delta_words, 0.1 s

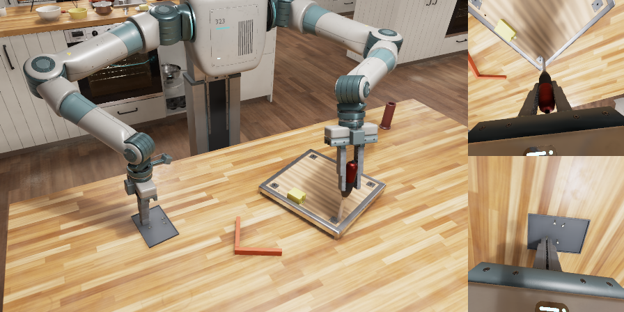R -277 804 783, -8 100 -4, 51 0 -86, 2. L 314 642 755, 5 93 -36, 99 1 17, 32. Camera 820, 0 58 81, 100 0 0

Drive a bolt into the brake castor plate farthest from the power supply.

R up 1 tipaway 0 close 1 L down 2 tipaway 0 close 10
